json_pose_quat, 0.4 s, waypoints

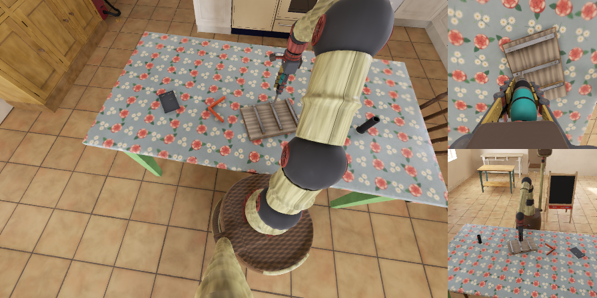R 555 -302 942, -1 1 -100, -94 35 2, 34. Base. Camera 34 169 1623, 38 -13 -92, -31 -95 0
{"arm": {"position": [0.555, -0.302, 0.942], "rotation": [0.002, 0.569, -0.822, -0.009], "gripper": 0.034}, "base": [0.000, 0.000, 0.000]}

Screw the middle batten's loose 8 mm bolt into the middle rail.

{"arm": {"position": [0.558, -0.299, 0.940], "gripper": 0.000}}
